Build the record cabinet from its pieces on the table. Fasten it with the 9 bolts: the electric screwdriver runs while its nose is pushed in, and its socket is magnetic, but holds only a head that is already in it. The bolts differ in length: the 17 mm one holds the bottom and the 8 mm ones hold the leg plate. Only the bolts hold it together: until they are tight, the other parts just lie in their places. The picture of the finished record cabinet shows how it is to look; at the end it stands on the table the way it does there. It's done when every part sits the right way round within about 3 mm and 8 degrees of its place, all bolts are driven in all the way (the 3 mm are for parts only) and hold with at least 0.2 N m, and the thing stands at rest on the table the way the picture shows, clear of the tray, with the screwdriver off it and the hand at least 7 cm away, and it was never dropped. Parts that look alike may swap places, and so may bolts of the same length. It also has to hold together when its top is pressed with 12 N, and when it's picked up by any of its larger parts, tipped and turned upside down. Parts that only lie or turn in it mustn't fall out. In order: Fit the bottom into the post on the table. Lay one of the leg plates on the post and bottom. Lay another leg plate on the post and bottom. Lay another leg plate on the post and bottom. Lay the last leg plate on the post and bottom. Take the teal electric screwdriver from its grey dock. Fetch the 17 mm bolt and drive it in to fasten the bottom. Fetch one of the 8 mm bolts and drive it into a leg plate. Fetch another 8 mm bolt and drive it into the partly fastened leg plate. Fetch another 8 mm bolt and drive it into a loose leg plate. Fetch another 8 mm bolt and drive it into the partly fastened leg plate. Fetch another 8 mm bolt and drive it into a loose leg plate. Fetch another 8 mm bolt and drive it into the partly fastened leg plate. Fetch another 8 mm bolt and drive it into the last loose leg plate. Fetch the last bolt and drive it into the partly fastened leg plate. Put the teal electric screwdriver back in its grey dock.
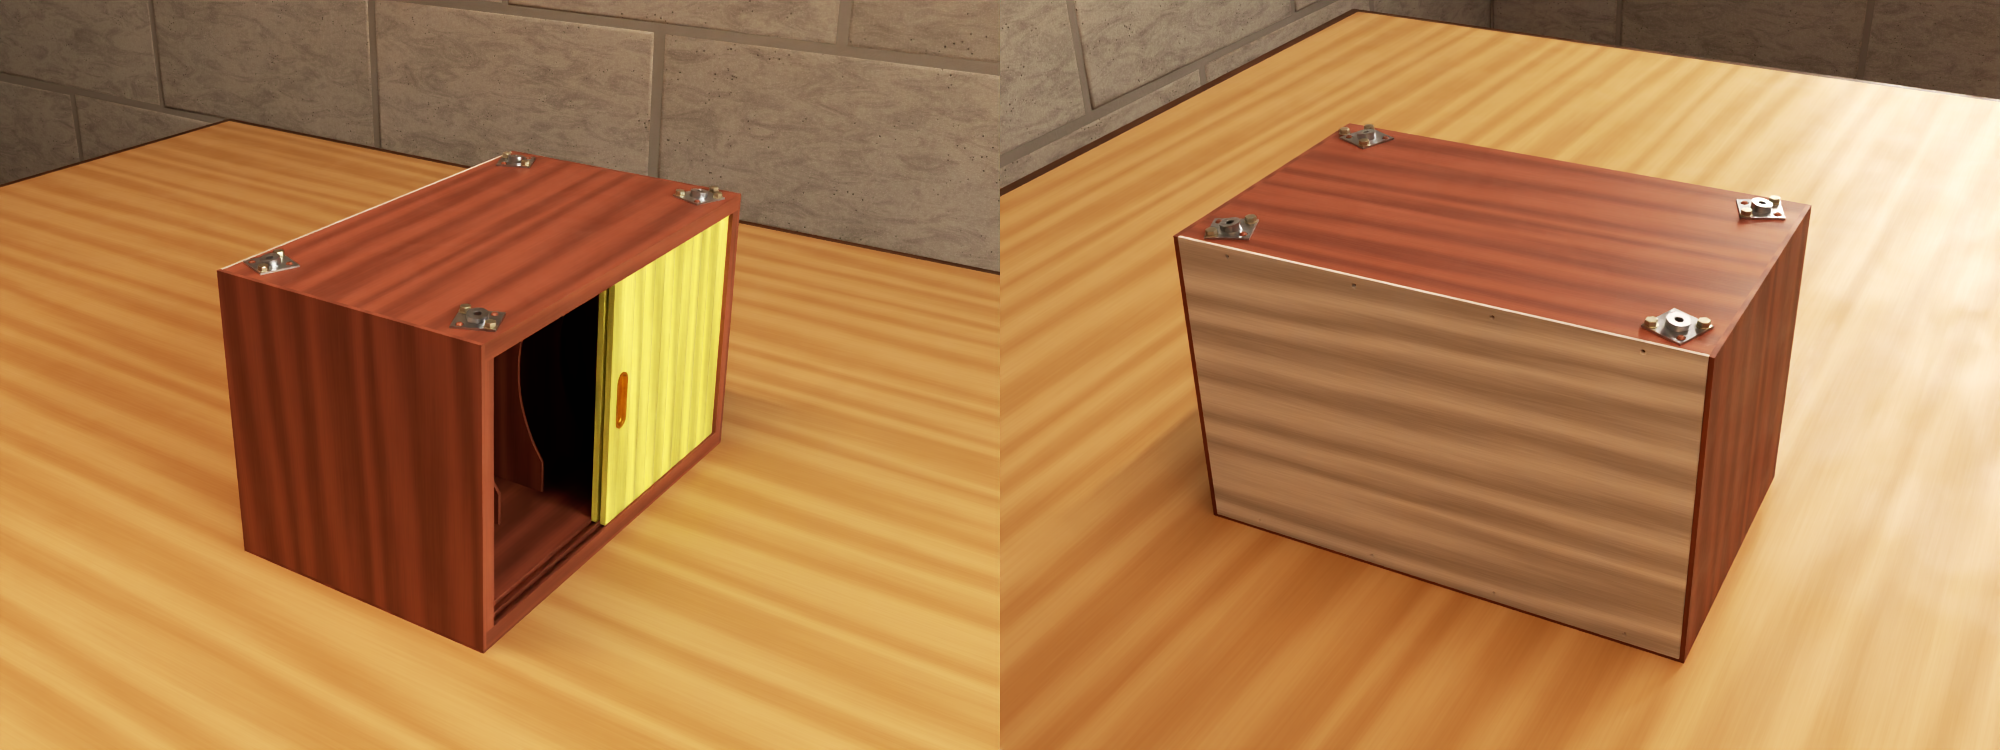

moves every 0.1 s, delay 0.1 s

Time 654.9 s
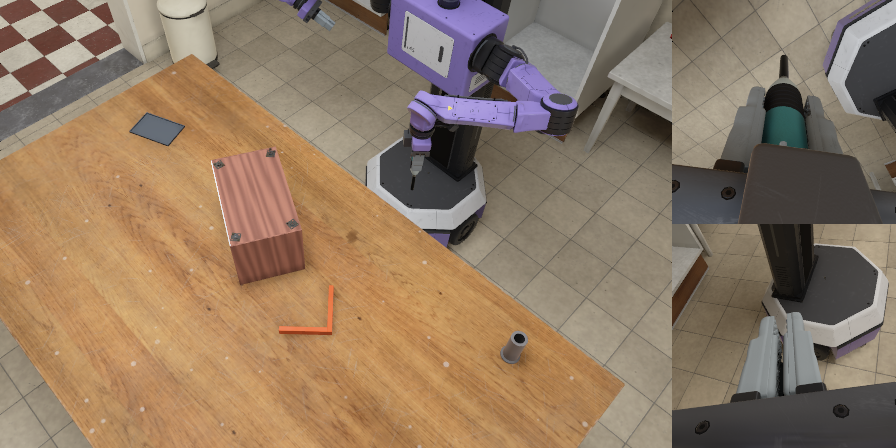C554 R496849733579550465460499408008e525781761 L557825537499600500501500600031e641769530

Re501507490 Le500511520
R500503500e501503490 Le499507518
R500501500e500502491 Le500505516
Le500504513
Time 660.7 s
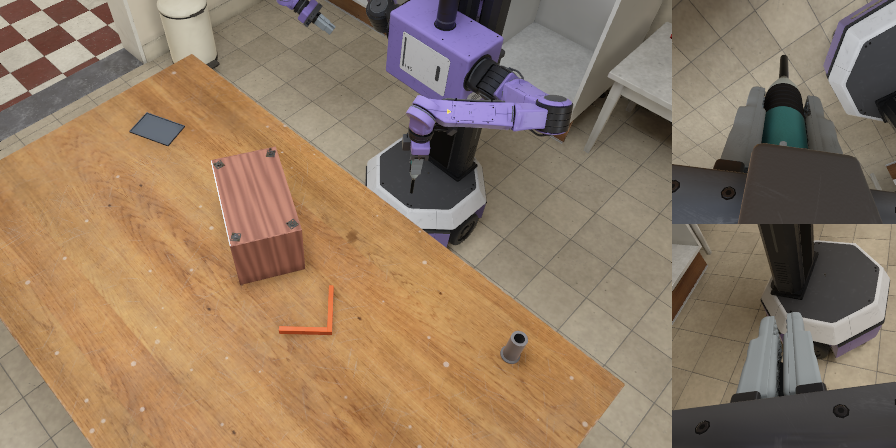C554 R496852733579550465460499408008e526785758 L557828537500600500501500600031e641773535

hold
hold
hold
hold
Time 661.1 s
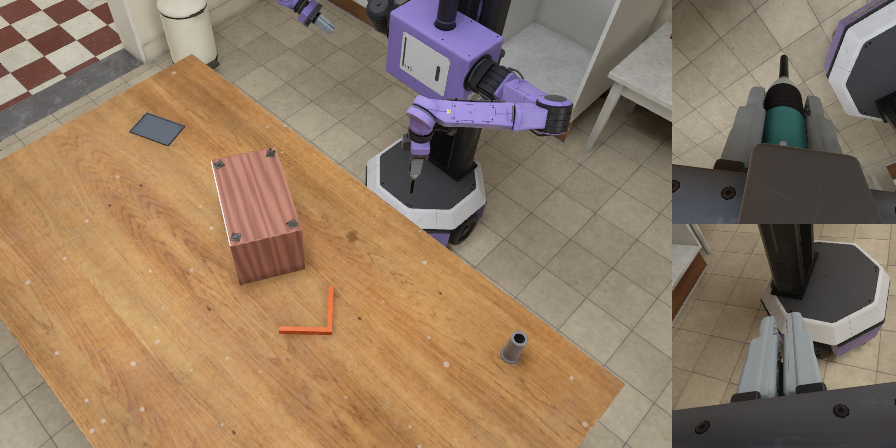C554 R496852733579550465460499408008e526785758 L557828537500600500501500600031e641773535

hold
hold
hold
hold
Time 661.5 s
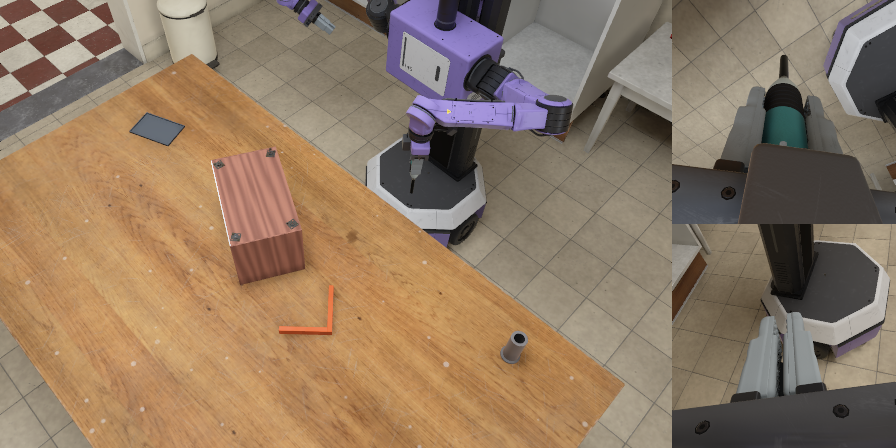C554 R496852733579550465460499408008e526785758 L557828537500600500501500600031e641773535

hold
hold
hold
hold
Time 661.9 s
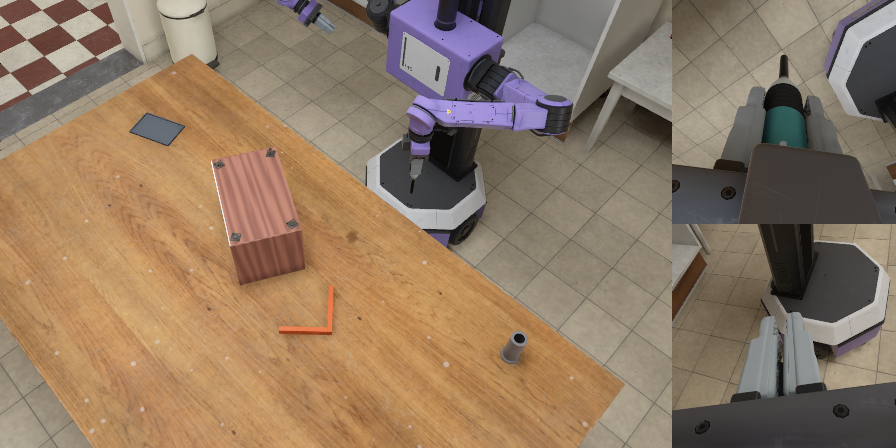C554 R496852733579550465460499408008e526785758 L557828537500600500501500600031e641773535

hold
hold
hold
hold
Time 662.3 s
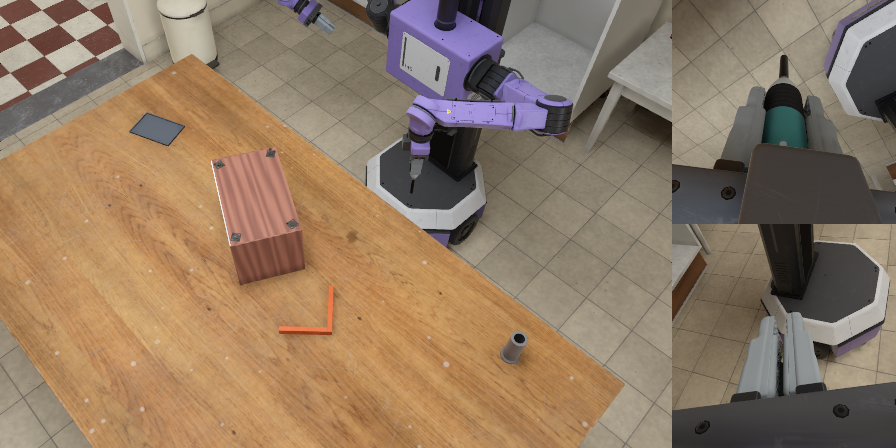C554 R496852733579550465460499408008e526785758 L557828537500600500501500600031e641773535

hold
hold
hold
hold
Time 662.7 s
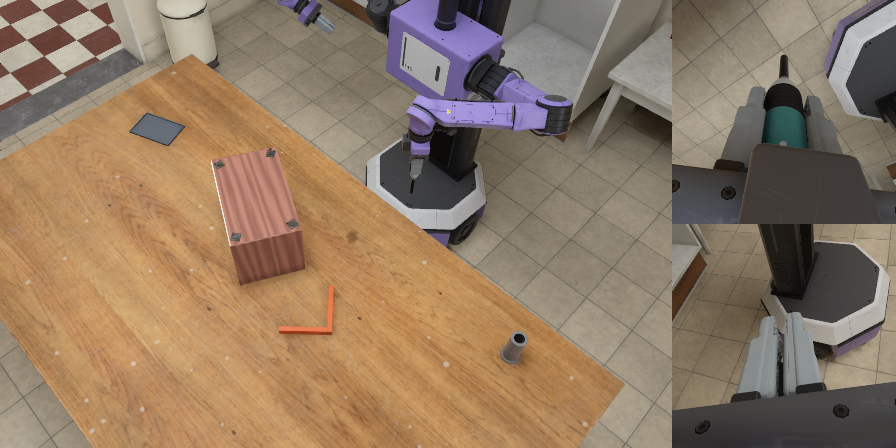C554 R496852733579550465460499408008e526785758 L557828537500600500501500600031e641773535

hold
hold
hold
hold
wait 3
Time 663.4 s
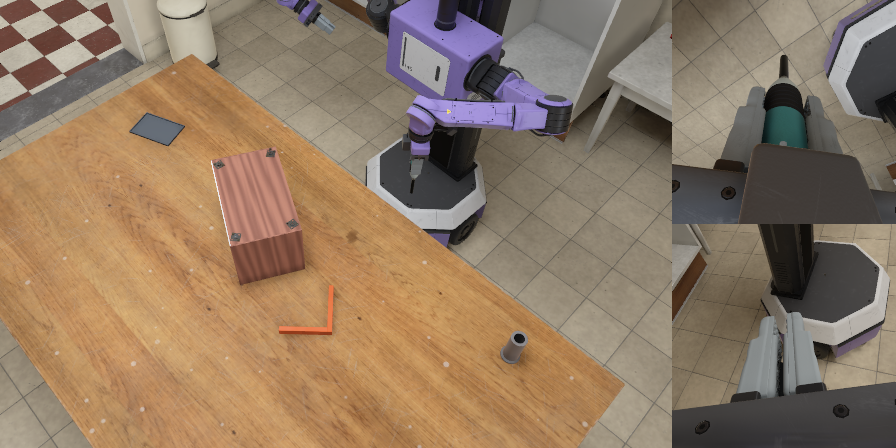C554 R496852733579550465460499408008e526785758 L557828537500600500501500600031e641773535

hold
R499501498
R498502494499501500500e495499498
R497504488498501499500
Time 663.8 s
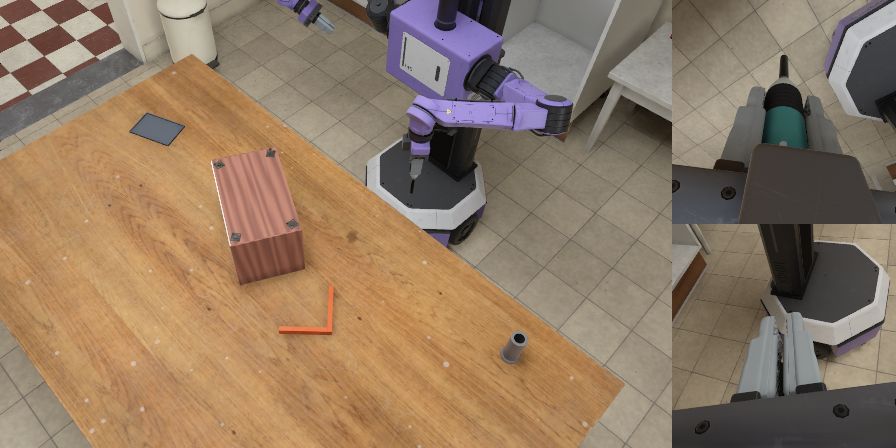C554 R496852733579550465460499408008e526785758 L557828537500600500501500600031e641773535

R496505482496501499500e489499497
R495507475495502499500e486501497
R493510469494503499500e484501496
R493514464494504499500e481503495
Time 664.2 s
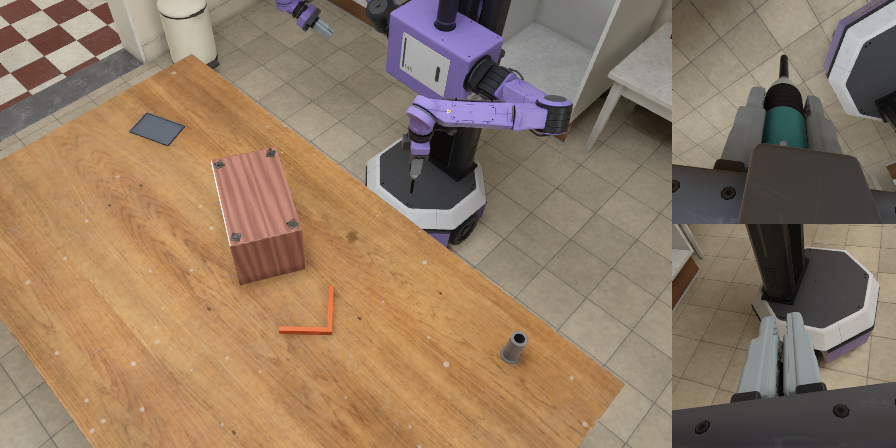C554 R494854727579547462459496409008e523785757 L557828537500600500501500600031e641773535

R492517459493504499500e478505495
R493520454492505500500e476506494
R493523449492506501500e474508493
R495527444491506502500e473510491
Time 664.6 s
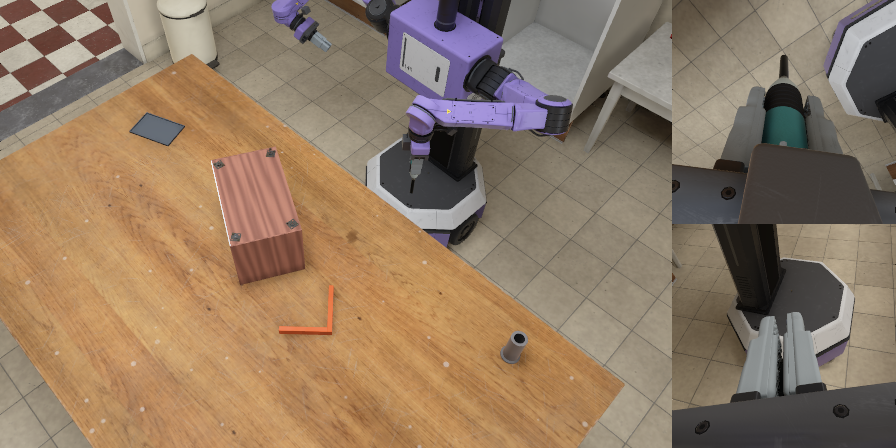C554 R492859713578543455455489412008e516786756 L557828537500600500501500600031e641773535

R496531440491507502500e471513490
R498536438492508503500e470515488
R501540436492509505500e469517487
R505545434493509506500
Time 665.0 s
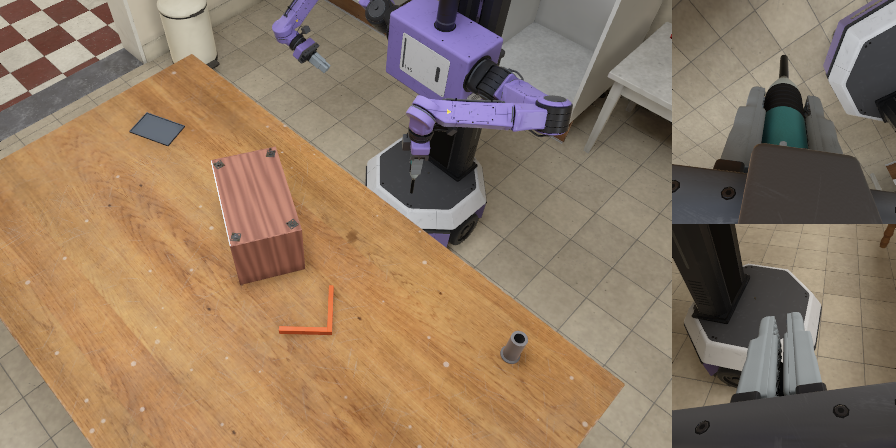C554 R491870694574540445449480417008e506790752 L557828537500600500501500600031e641774535

R509548433493509508500e470523485
R513551434494509509500
R518554435495509511500
R523555437496509513500
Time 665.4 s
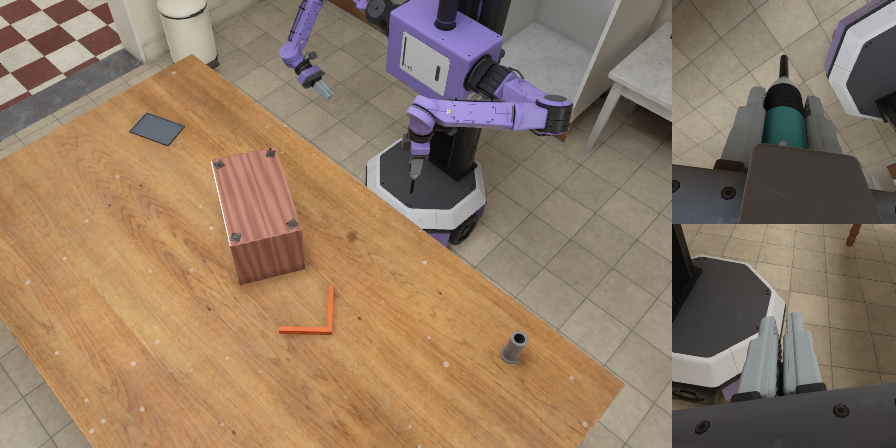C554 R494885672565540436443470424008e496798747 L557828537500600500501500600031e641773535

R528556440498509514500
R533556444500509515500e481537480
R536556449502509516500
R537555455504509516500e490543480
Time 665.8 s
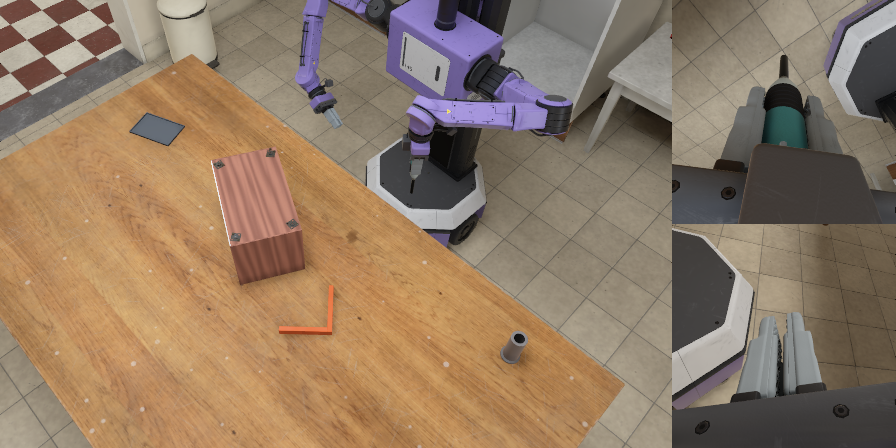C554 R503904652553547429441459430008e488809740 L557828537500600500501500600031e641773535

R536554461507509516500
R535555467510510516500 L501499500
R535554471512510516500
R535550478514509516500
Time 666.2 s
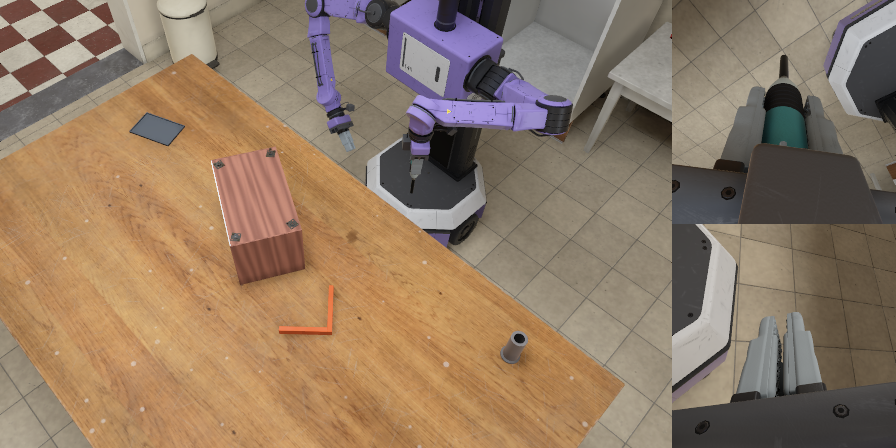C554 R516924638534561429442454432008e485827731 L557828537500600500501500600031e641773535

R537545485516508515500
R539540491517507514500e509543476
R541534496517506513500
R543528500518504512500e516541478
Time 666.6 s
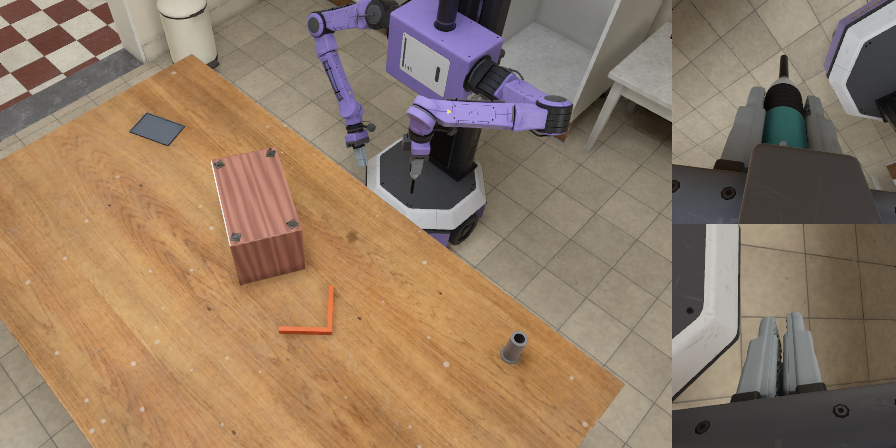C554 R529938634518577439444457429008e487842723 L557828537500600500501500600031e641774535

R544522504519503511500
R544517507519502510500e520536477
R544512511519501509500
R544508513518501508500e524531480
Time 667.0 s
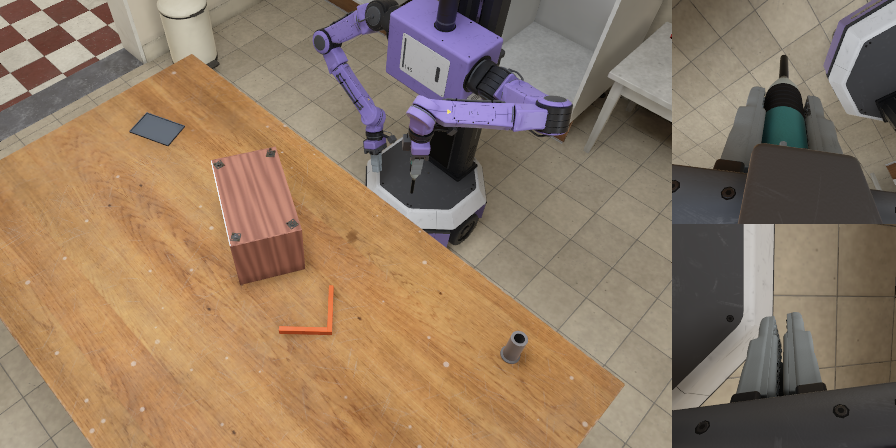C554 R541944635508588454446465424008e491851718 L557828537500600500501500600031e641774535

R543503515518500506500e524528481
R542499516518500505500e525526483
R540495516517500504500
R538493516516499503500e523520484
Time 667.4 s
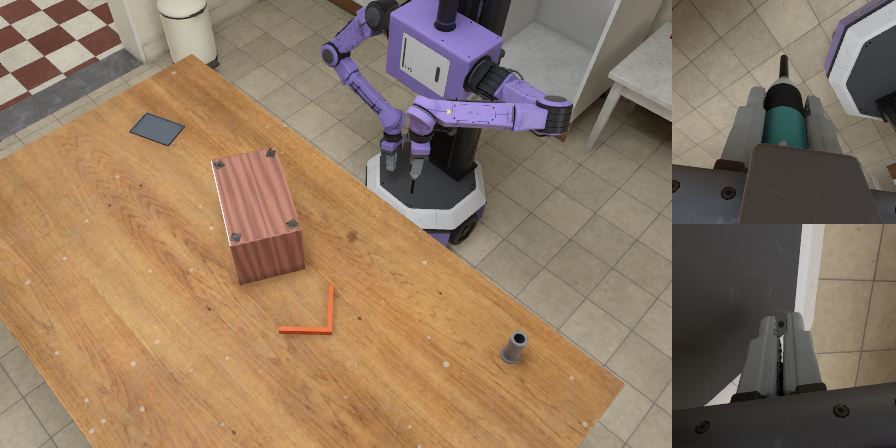C554 R557945641501597475448479417008e501862710 L557828537500600500501500600031e641774535

R535491515515499502500
R532490516514499501500e521515488
R528489514512499500500
R525489513510499500500e517511492
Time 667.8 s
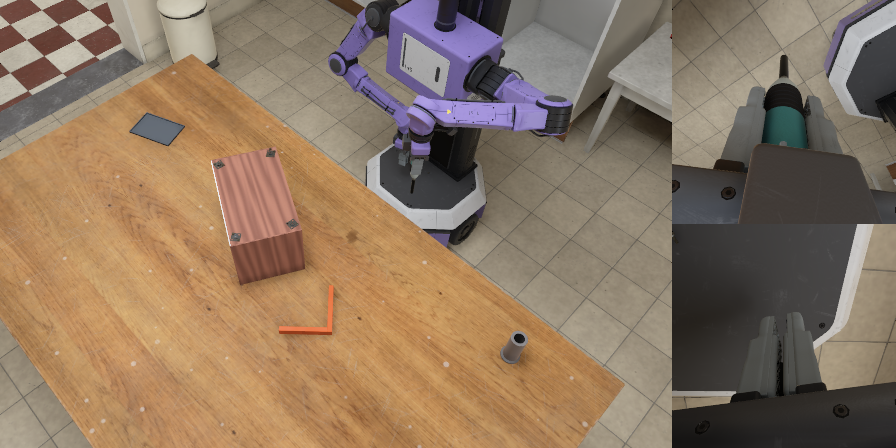C554 R568942646499599490450491414008e507867705 L557828537500600500501500600031e641774535

R522490511509499500500
R518492509507499500500e513507494
R513494507506500500500
R509495505
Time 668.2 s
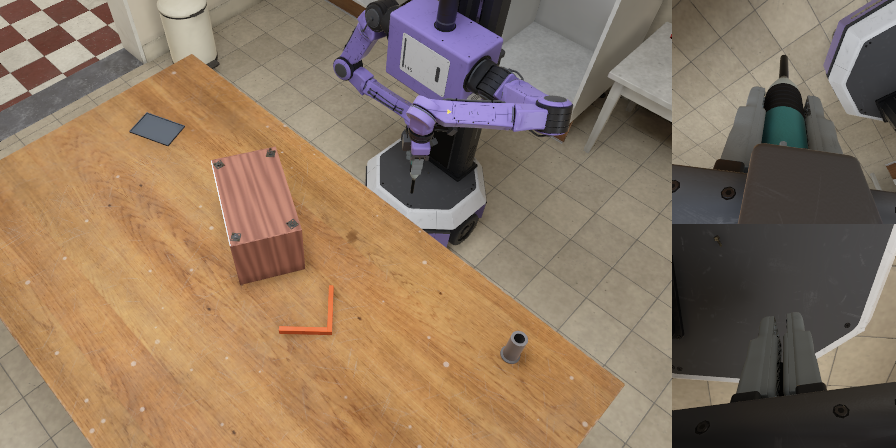C554 R574939649499600498451498413008e510869703 L557828537500600500501500600031e641774535

hold
hold
hold
hold
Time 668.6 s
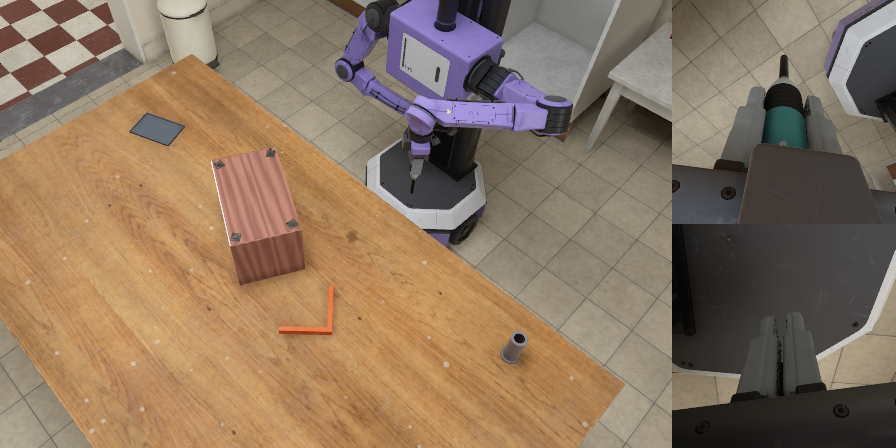C554 R576938650499600500450500413008e512870702 L557828537500600500501500600031e641774535

hold
hold
hold
hold
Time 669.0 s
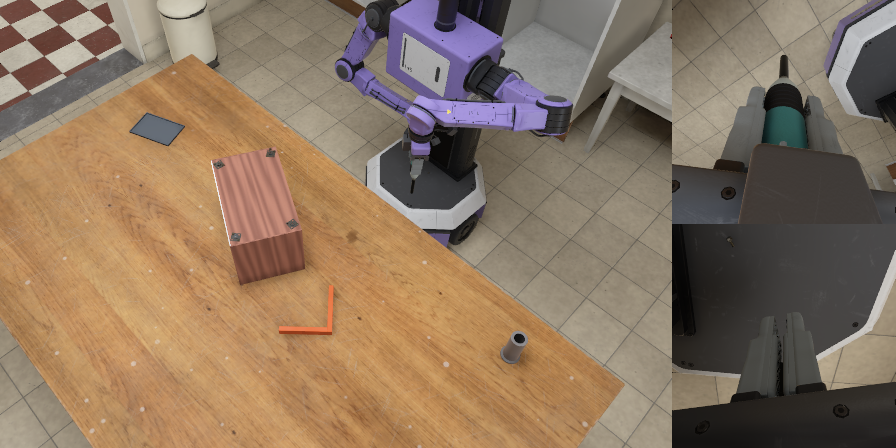C554 R576938649500600500450500413008e512870702 L557828537500600500501500600031e641774535

hold
hold
hold
hold
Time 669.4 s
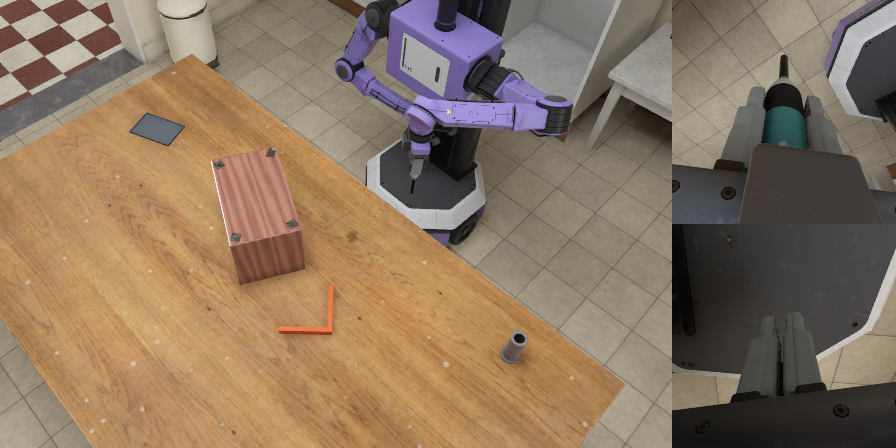C554 R575938649500600500450500413008e512870702 L557828537500600500501500600031e641774535

R502502501
R505505502500499500516
R510510504
R514514505
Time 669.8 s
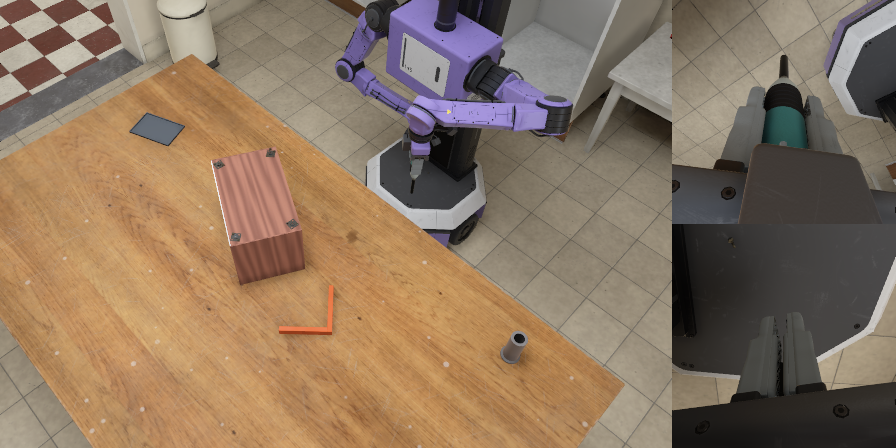C554 R576939650500600500451500413022e512870702 L557828537500600500501500600031e641774535

R518519507e517506503
R521522508
R523524510
R522524510
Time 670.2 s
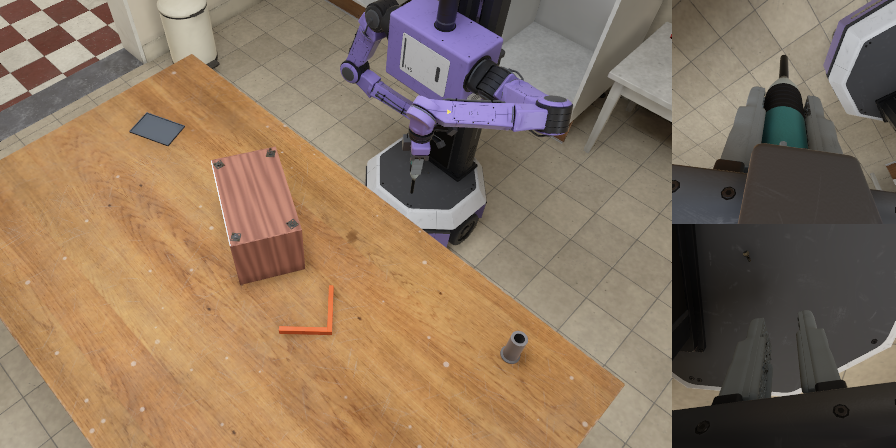C554 R583946653499600501451500413024e519873703 L557828537500600500501500600031e641774535

R521522508
R519520507
R515515505
R511510504
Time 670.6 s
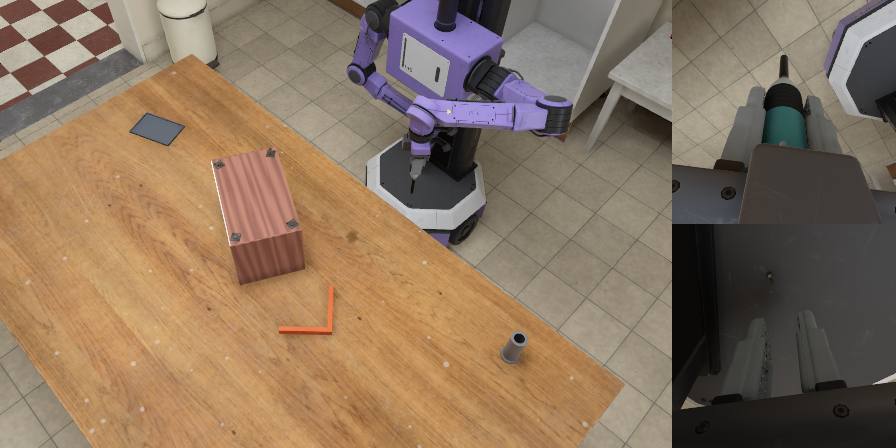C554 R589953655499600501451500413024e525874702 L557828537500600500501500600031e641774535

R506505502
hold
R501501501
hold
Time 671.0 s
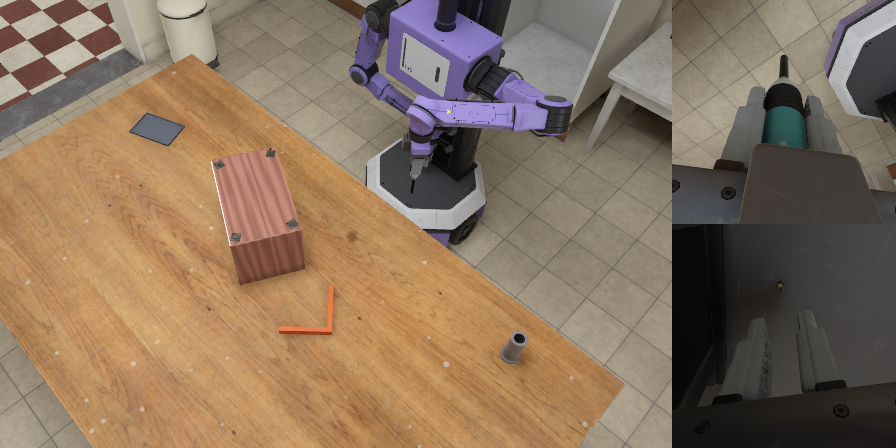C554 R591954656499600500451500413024e526875702 L557828537500600500501500600031e641774535

hold
hold
hold
hold
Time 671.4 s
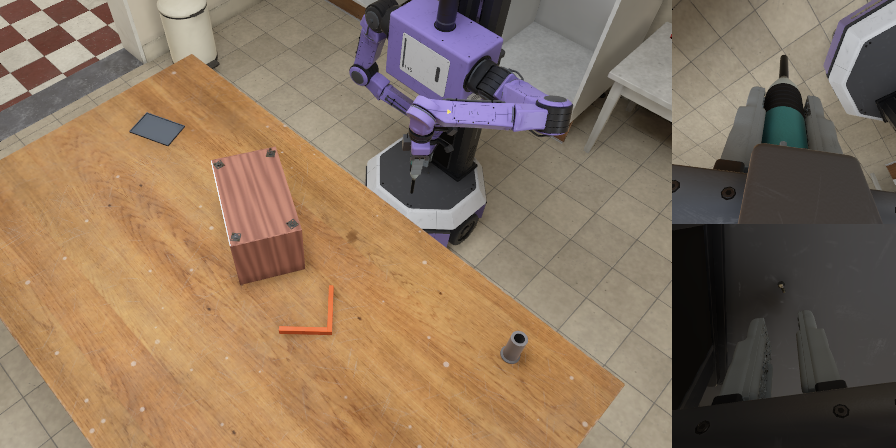C554 R591954656499600500451500413024e526875702 L557828537500600500501500600031e641774535

hold
hold
hold
hold
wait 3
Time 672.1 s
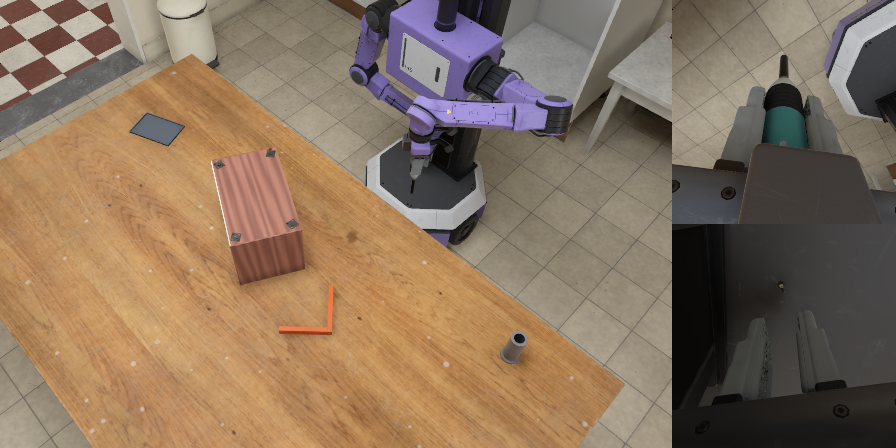C554 R591954656499600500451500413024e526875702 L557828537500600500501500600031e641774535

hold
hold
hold
hold
hold
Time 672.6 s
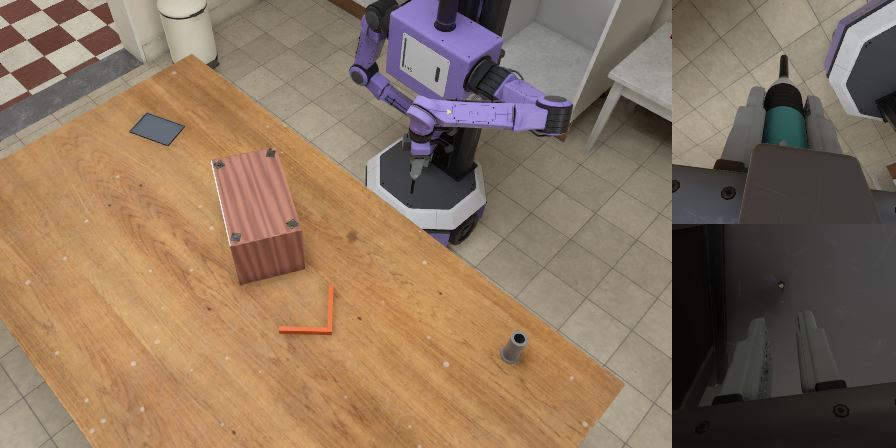C554 R591954656499600500451500413024e526875702 L557828537500600500501500600031e641774535

hold
hold
hold
hold
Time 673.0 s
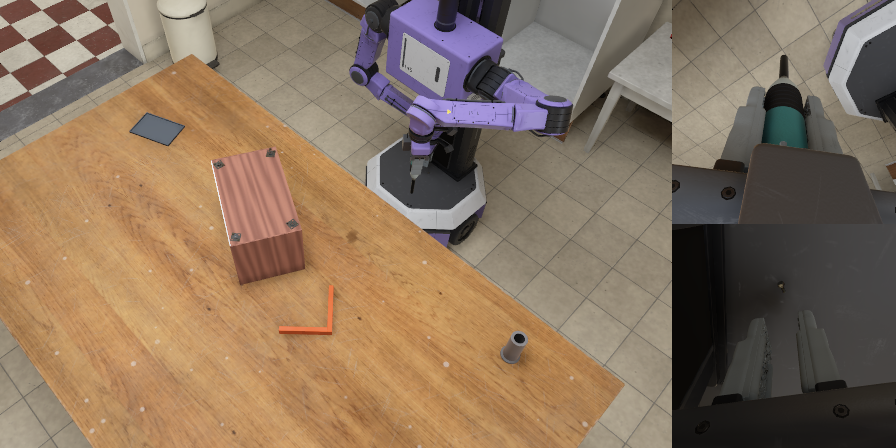C554 R591954656499600500451500413024e526875702 L557828537500600500501500600031e641774535

hold
hold
hold
hold
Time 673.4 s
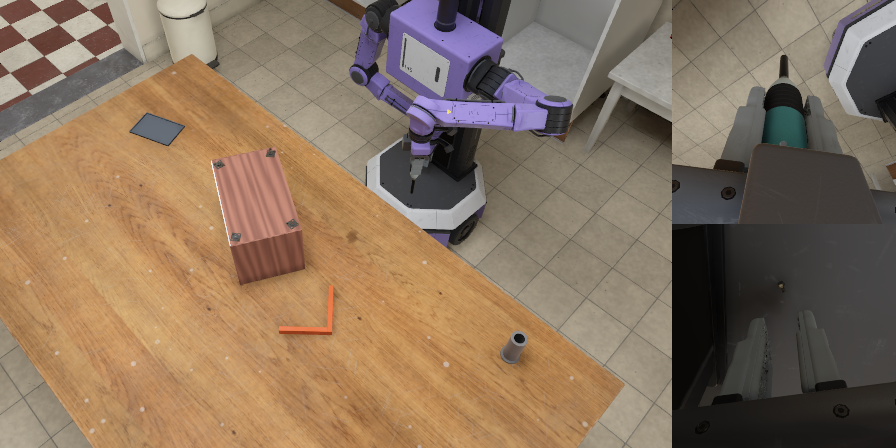C554 R591954656499600500451500413024e526875702 L557828537500600500501500600031e641774535

hold
hold
hold
hold
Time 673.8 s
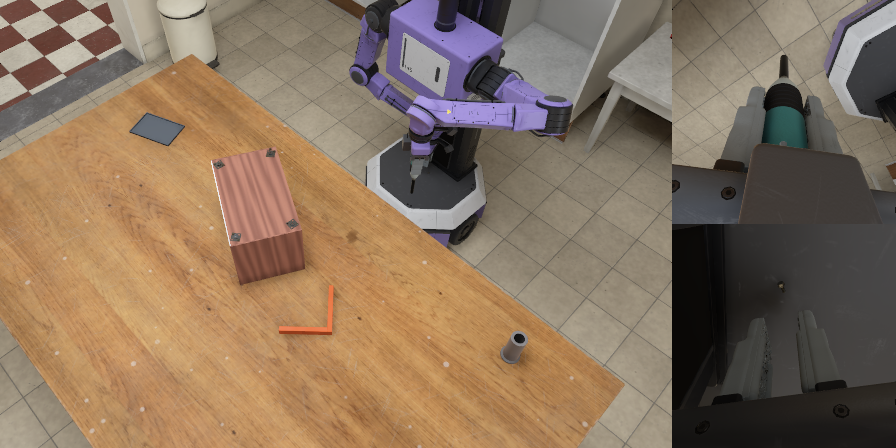C554 R591954656499600500451500413024e526875702 L557828537500600500501500600031e641774535

hold
hold
hold
hold
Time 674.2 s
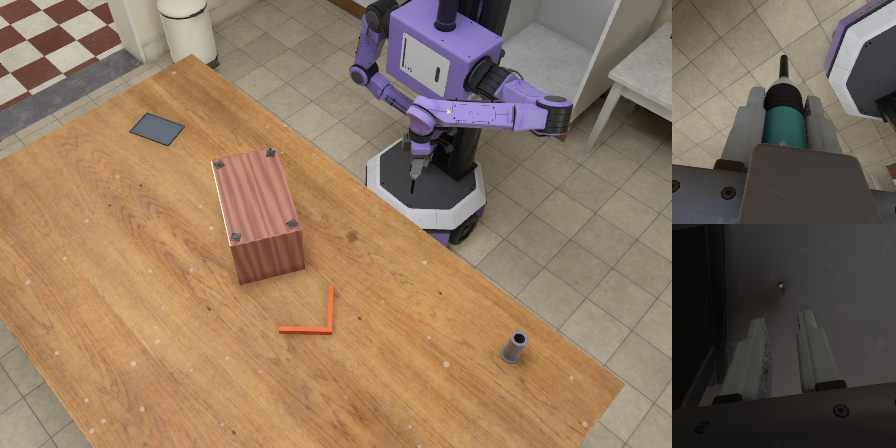C554 R591954656499600500451500413024e526875702 L557828537500600500501500600031e641774535

hold
hold
hold
hold
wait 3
